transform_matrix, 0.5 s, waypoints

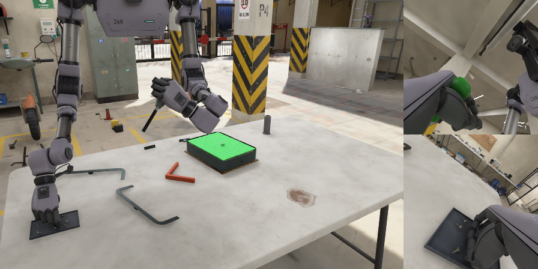R 435 -351 1, 0 1 -100, 100 7 0, 0, tips 15 40 107, 21 51 109, 5 44 66, -12 42 58, -28 39 53. L 362 20 443, -74 -65 19, -52 37 -77, 6, tips 14 -19 127, 20 -35 117, 5 -44 78, -11 -39 76, -27 -36 73. Base. Camera 1361 -121 641, -89 28 -37, 30 95 -1
right matrix: -0.070 0.998 0.001 0.435 0.997 0.070 0.008 -0.351 0.007 0.001 -1.000 0.001; gripper: 0.000; thumb: 0.015 0.040 0.107; index: 0.021 0.051 0.109; middle: 0.005 0.044 0.066; ring: -0.012 0.042 0.058; little: -0.028 0.039 0.053
left matrix: -0.426 -0.520 -0.740 0.362 0.666 0.373 -0.646 0.020 0.612 -0.768 0.187 0.443; gripper: 0.006; thumb: 0.014 -0.019 0.127; index: 0.020 -0.035 0.117; middle: 0.005 -0.044 0.078; ring: -0.011 -0.039 0.076; little: -0.027 -0.036 0.073
base: 0.000 0.000 0.000

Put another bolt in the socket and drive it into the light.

right matrix: -0.070 0.998 0.001 0.435 0.998 0.070 0.007 -0.351 0.007 0.002 -1.000 0.021; thumb: 0.017 0.044 0.106; index: 0.021 0.047 0.106; ring: -0.011 0.041 0.059; little: -0.027 0.038 0.054
left matrix: -0.428 -0.527 -0.734 0.362 0.661 0.371 -0.652 0.020 0.617 -0.764 0.190 0.444; gripper: 0.000; thumb: 0.014 -0.026 0.127; index: 0.019 -0.034 0.116; middle: 0.005 -0.044 0.074; ring: -0.011 -0.040 0.066; little: -0.028 -0.038 0.059
